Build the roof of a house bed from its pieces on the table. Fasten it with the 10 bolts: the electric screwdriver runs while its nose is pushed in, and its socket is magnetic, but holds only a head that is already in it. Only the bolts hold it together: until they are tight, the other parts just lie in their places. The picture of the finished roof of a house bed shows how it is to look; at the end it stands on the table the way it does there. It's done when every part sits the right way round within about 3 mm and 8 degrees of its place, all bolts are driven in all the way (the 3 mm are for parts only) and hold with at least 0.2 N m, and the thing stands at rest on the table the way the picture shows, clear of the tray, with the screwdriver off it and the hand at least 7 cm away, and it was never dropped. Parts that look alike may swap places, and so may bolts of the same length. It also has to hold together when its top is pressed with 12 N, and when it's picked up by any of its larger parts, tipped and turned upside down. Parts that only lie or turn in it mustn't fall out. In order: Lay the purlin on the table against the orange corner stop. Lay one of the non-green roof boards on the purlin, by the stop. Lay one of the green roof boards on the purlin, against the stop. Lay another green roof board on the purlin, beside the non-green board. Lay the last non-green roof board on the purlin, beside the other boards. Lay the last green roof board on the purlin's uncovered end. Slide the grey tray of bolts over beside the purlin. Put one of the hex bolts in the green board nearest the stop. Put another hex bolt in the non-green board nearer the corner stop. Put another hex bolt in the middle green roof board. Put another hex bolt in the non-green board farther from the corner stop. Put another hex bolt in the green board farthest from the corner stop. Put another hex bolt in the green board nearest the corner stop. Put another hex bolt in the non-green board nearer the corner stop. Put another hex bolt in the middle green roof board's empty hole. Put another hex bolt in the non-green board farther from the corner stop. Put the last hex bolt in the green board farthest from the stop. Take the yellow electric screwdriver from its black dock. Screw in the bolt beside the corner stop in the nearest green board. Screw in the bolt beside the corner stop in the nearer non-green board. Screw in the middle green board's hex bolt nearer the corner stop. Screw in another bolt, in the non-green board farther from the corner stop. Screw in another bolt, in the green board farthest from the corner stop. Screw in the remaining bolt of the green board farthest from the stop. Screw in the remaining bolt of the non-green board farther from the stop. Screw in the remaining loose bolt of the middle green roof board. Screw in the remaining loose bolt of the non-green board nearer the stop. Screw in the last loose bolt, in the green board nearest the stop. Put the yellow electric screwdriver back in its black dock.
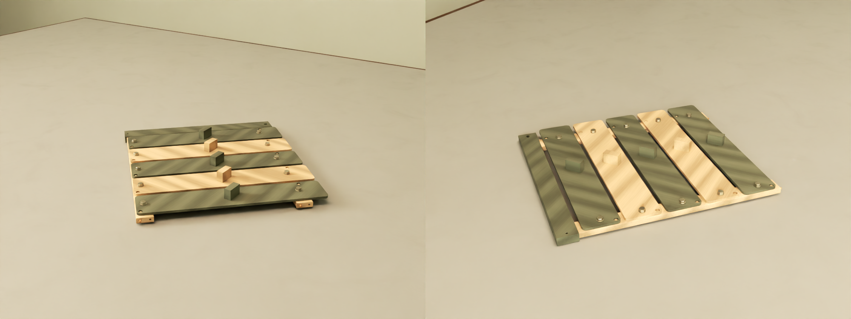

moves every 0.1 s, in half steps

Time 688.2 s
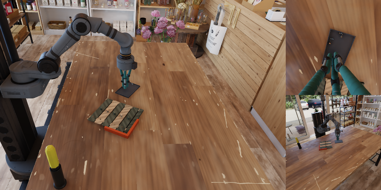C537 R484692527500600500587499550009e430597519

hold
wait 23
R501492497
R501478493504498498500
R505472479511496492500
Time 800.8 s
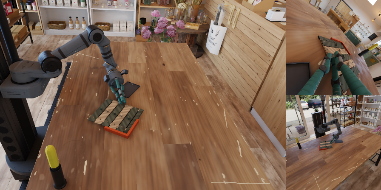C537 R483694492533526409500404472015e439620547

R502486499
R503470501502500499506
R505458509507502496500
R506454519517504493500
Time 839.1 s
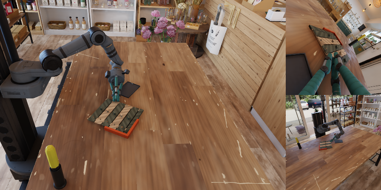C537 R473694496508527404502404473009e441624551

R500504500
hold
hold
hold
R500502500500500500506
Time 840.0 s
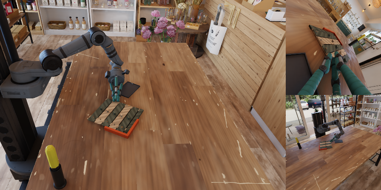C537 R473694496508526404502404474015e441625552

R502500499
hold
R502500499
hold
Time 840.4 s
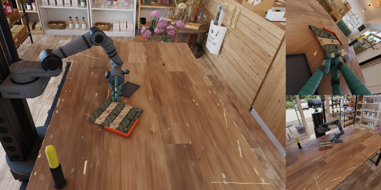C537 R474694496508527404502404474015e441625551

hold
hold
hold
R500500500
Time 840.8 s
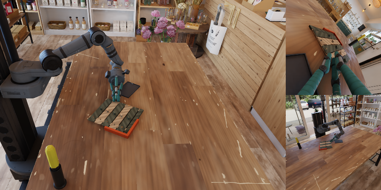C537 R474694496508527404502404473015e441625551

hold
hold
hold
hold
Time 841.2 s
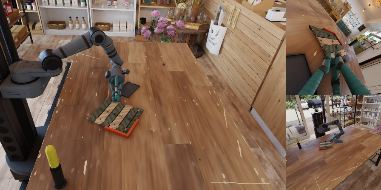C537 R474694496508527404502404473015e441624551

hold
hold
hold
hold
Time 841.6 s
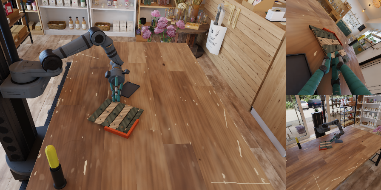C537 R474694496508527404502404474015e441624551

hold
hold
hold
hold
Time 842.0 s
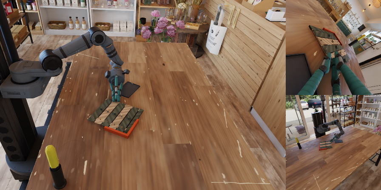C537 R474694496508527404502404474015e441624551

hold
hold
hold
hold
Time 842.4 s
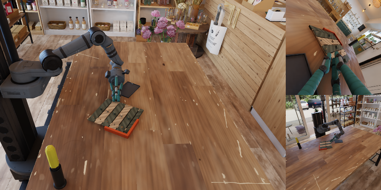C537 R474694496508527404502404474015e441624551

hold
hold
hold
hold
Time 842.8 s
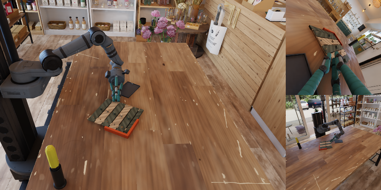C537 R474694496508527404502404474015e441624551

hold
hold
hold
hold
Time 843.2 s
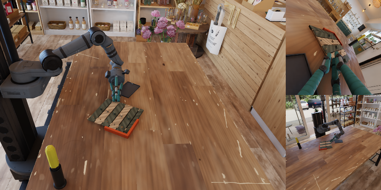C537 R474694496508527404502404474015e441624551

hold
hold
hold
hold
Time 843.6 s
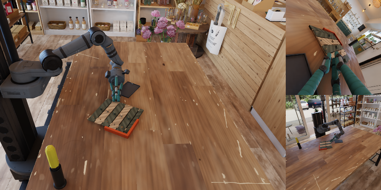C537 R474694496508527404502404474015e441624551

hold
hold
hold
hold
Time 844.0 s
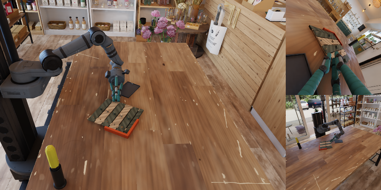C537 R474694496508527404502404474015e441624551

hold
hold
hold
hold
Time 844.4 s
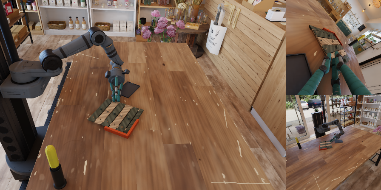C537 R474694496508527404502404474015e441624551

hold
hold
hold
hold
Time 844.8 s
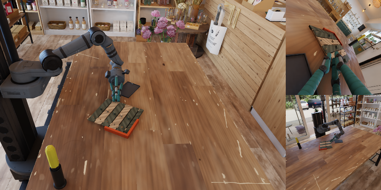C537 R474694496508527404502404474015e441624551

hold
hold
hold
hold
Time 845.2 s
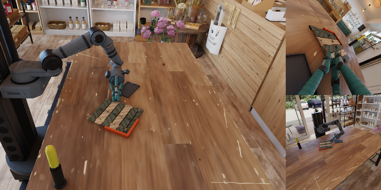C537 R474694496508527404502404474015e441624551

R499496498
R499482498
R498466501503500496506
R503454510509502491500
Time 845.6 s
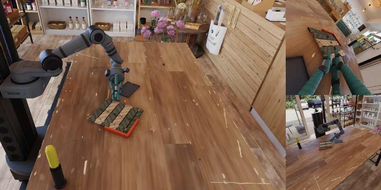C537 R473690496508527404501404473018e439621551

R509456520517508481500
R519476535529514466500
R528494546539520454500
R527502549542526452500
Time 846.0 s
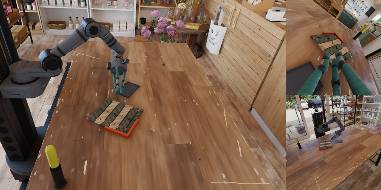C537 R477684503508545411476414454021e434610548

R525502550545530453500
R525502550544532455500
R528502551545534457500
R528502551544538460500
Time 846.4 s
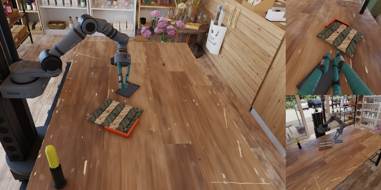C537 R483685514508570429437448442021e431605543

R526502547544542464500
R527506549546544468500
R525508550545546471500
R524508553545548473500
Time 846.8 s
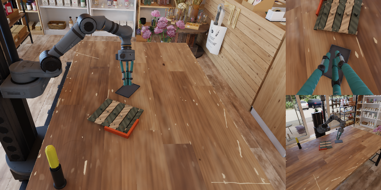C537 R489685526508588453411485457021e432603538

R526506556545550478500
R529504553546552484500
R530506550545552487500
R527508545541548491500
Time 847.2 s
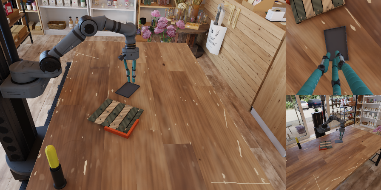C537 R495686538508598481400507494021e434604533

R521510539536540494500
R514518526523528496500
R508524514513516499500
R504520507
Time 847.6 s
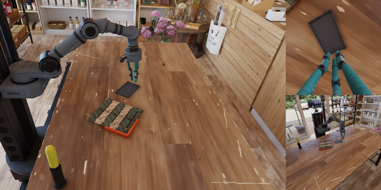C537 R499690544508600497402509519021e437606530

R500514500
R498510501502500499500
hold
R498502501
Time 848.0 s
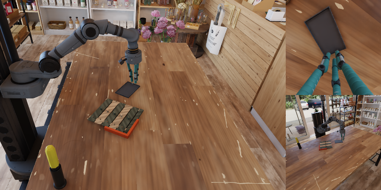C537 R499692545509600499402509519021e437606529

R498502501
hold
R500502500
hold
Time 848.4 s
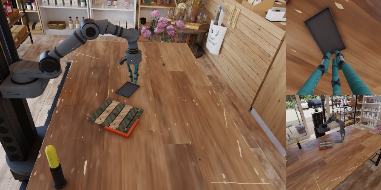C537 R498692545508600499402509519021e437606529

hold
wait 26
R501504502
R499510503
R498512501
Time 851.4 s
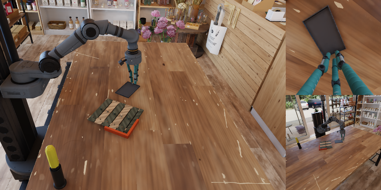C537 R498694545508600499402509519021e437607530

R500510500
R500508500
R500506500
R500506500
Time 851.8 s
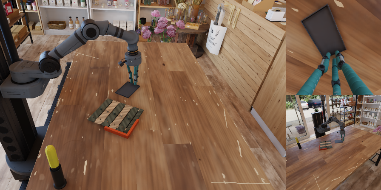C537 R498695545509600499402509519021e437607530

hold
R498504496
R499504489
R499504485
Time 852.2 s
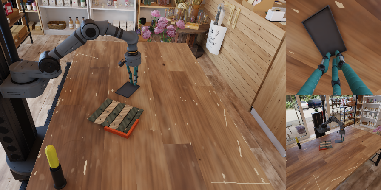C537 R498695544509600499402509519021e437607529

R499504482
R499504482
R499506482
R498506483
